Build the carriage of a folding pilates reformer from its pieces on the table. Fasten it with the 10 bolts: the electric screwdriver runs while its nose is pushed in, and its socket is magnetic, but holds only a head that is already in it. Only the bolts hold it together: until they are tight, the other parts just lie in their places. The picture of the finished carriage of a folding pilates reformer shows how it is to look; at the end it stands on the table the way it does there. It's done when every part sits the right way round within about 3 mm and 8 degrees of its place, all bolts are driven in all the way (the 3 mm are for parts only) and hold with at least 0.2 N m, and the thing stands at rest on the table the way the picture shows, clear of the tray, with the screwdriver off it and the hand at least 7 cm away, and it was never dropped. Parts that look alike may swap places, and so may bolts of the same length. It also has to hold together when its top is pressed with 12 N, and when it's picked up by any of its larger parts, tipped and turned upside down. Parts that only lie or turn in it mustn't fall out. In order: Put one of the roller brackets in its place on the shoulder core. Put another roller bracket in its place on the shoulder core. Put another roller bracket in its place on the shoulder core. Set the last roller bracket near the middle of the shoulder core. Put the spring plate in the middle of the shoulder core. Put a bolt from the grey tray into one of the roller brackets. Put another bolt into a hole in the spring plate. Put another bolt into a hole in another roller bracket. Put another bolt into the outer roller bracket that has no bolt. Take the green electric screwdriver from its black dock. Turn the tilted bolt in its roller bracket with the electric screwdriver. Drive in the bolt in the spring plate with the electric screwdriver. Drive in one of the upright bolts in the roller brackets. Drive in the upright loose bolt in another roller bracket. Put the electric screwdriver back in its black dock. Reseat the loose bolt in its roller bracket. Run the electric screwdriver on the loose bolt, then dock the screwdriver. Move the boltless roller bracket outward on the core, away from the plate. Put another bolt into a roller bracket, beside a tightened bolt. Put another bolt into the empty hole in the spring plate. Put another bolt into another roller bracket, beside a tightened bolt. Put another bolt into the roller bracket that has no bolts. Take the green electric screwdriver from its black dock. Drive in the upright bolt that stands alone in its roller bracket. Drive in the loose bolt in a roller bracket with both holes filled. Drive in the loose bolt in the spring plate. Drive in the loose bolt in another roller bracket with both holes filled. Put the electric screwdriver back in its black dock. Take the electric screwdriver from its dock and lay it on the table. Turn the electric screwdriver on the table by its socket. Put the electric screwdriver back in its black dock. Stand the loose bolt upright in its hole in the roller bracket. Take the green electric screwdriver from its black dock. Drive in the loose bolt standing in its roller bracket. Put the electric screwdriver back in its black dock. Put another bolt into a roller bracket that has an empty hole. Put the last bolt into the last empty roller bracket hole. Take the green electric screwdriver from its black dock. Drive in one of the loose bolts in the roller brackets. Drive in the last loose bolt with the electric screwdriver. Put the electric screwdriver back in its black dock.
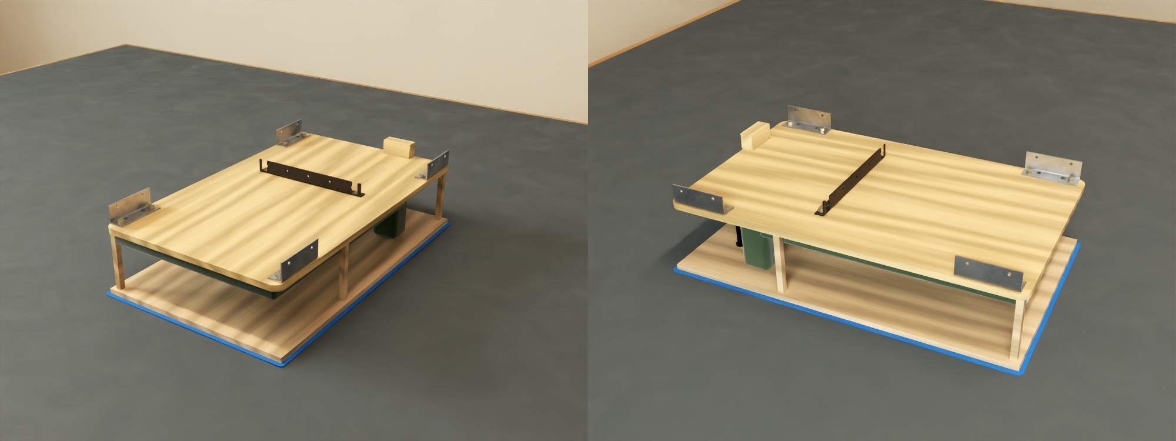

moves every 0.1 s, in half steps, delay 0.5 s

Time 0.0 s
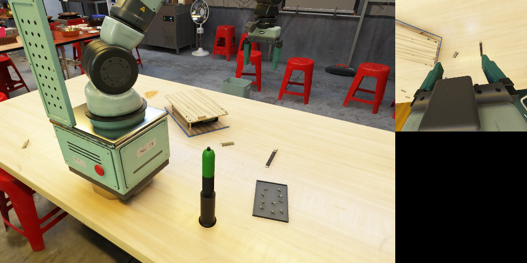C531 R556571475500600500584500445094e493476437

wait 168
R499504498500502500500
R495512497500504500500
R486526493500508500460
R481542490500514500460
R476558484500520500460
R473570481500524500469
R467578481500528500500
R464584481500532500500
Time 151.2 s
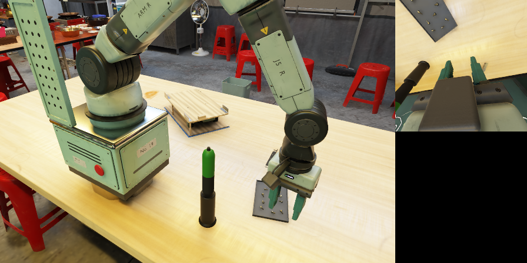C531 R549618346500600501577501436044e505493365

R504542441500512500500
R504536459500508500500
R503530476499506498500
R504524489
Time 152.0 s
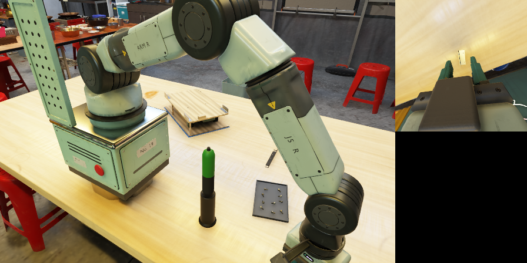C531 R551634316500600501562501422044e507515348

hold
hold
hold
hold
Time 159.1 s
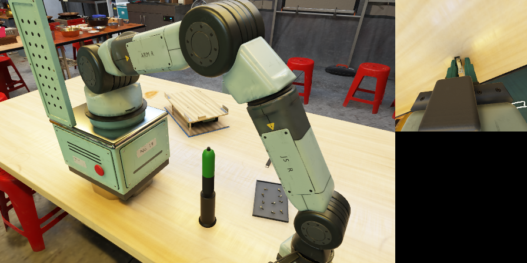C531 R549643318500600500557500418019e509520348

hold
hold
hold
hold
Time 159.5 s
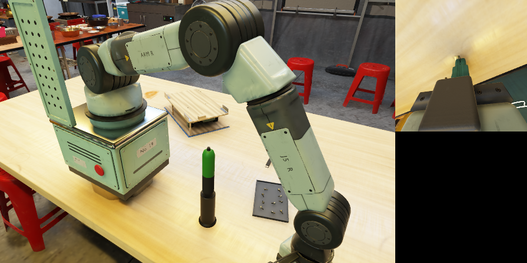C531 R549642318500600500557500418000e509520348

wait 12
R500498500
R500492500
R500486503
R498478507500498500500
R499468517499496498500
R501458528497494497500
R501456547499490496500
R503454564498488494500
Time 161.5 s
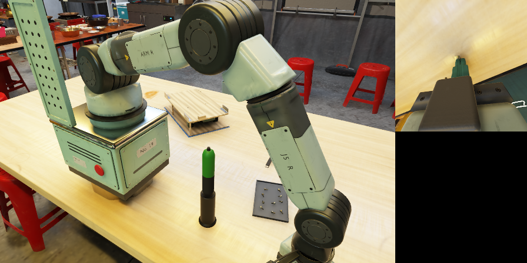C531 R549641318500600500557500418000e509518348

R505454578496484493500
R504456587496482493500
R502458591496482493500
R503456595493482492500
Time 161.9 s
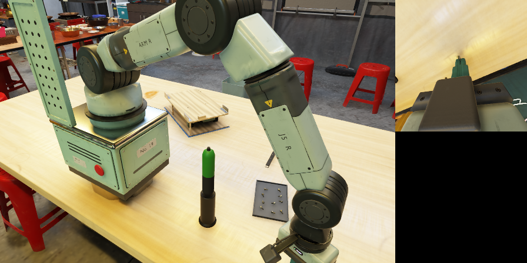C531 R549633324502600499560498420000e507509352

R506456595493482492500
R509456596495480494500
R508456594495480494500
R506456598495482494500
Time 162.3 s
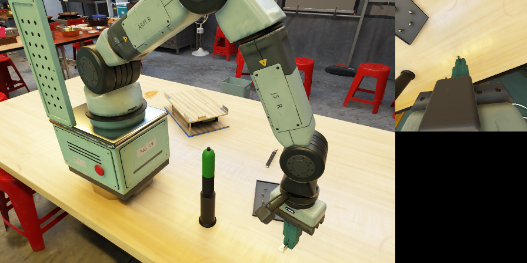C531 R550624341508600497569492428000e506496363

R502460597496482495500
R500460598496482495500
R499462594495482497500
R499462596495480497500
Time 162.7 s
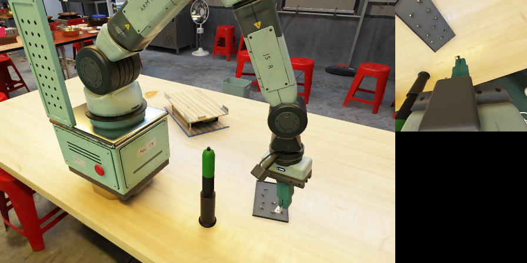C531 R551615361514599494578485439000e505485378

R492470594495482497500
R482476595496482498500
R475486602494482500500
R473494600494482500500
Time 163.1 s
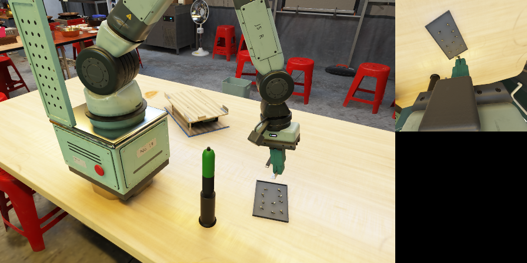C531 R551606381518598492584480450000e501477394

R470498603496482501500
R470500603496482501500
R469500601496482501500
R470498603497480503500
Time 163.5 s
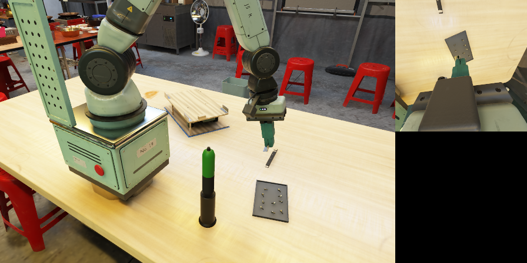C531 R548601402521597491590477463000e496472411

R471498600498482504500
R468498603498482504500
R466500601498482504500
R466502601497480505500
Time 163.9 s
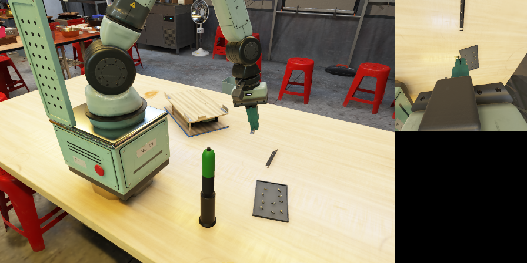C531 R541601423522597490594476476000e491471427

R465506600498482507500
R462508599498482507500
R460512594500482506500
R454516588501482507500
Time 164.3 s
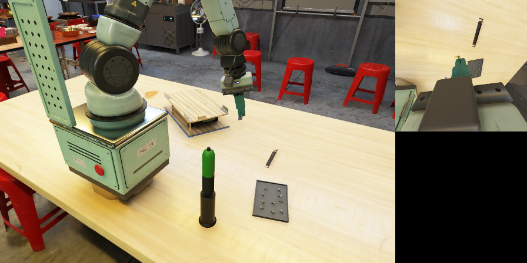C531 R535600445521597491597478489000e485472438

R449518584501482507500
R443518587501480507500
R437520586501480510500
R438520584501482510500
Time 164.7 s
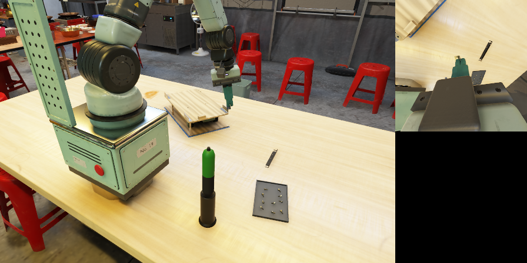C531 R527602465518598492598483503000e481474447

R439522582502482509500
R440524584502482509500
R440526584504482510500
R442524583504482510500
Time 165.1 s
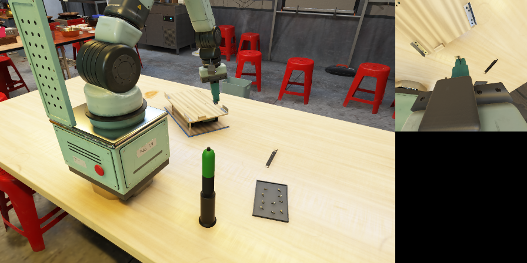C531 R515606483513599494598488517000e479478455

R447524576505482509500
R450528570504484507500
R461528555502488506500
R470522542502492506500
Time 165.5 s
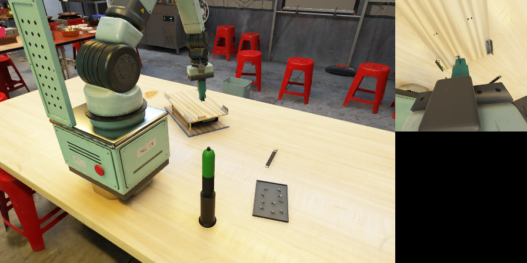C531 R502611501507600497596495529000e478484463

R483516526503494503500
R491512514
R497508505
hold
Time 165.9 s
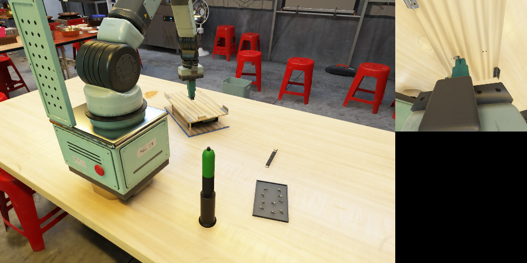C531 R491616515501600499592499540000e478491471

hold
hold
hold
hold
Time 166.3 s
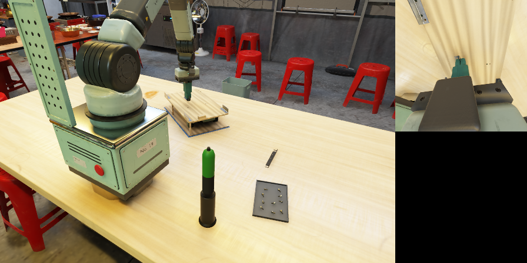C531 R489619519500600500591500542000e478493473

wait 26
R500506500
R500512500
R500518500
R500520500
R499520498
R499516498
R499512498
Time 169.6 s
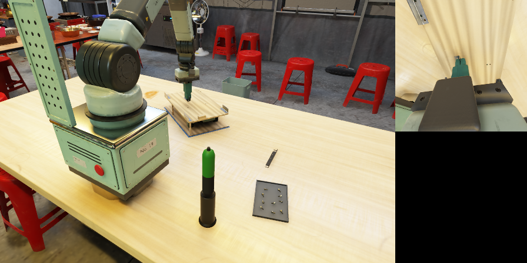C531 R489620518500600500591500542000e478494474

R500508500
hold
hold
hold
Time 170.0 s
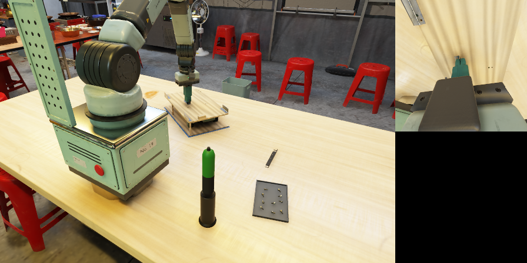C531 R489624518500600500591500542000e478497475

hold
hold
hold
R500502500
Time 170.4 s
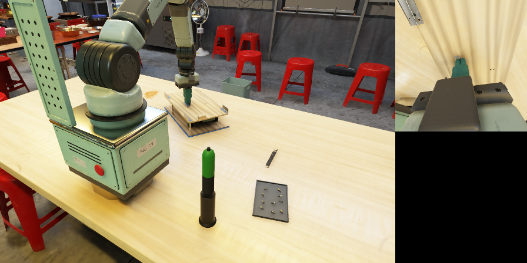C531 R489625518500600500591500542000e478498476

hold
R500500500500500500514
R500500500500500500507
hold
hold
R500500500500500500508
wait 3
R500498500500500500508
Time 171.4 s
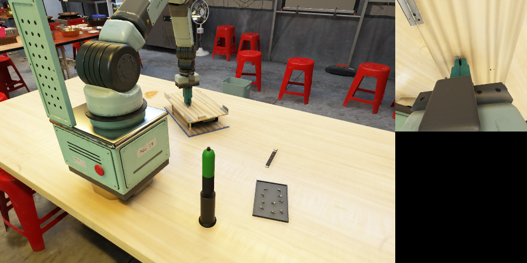C531 R489626518500600500591500542004e478498476

R502496499
R502488499500500500524
R502476499
R500468500
R500468500
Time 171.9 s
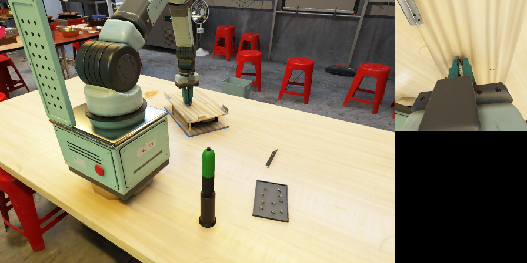C531 R489625518500600500591500542019e478497476

R500474500
R500486500
hold
hold
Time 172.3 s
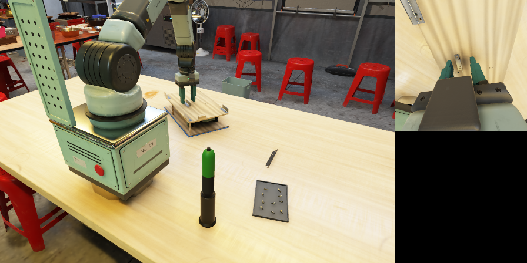C531 R489622518500600500591500542044e478494474

hold
hold
hold
hold
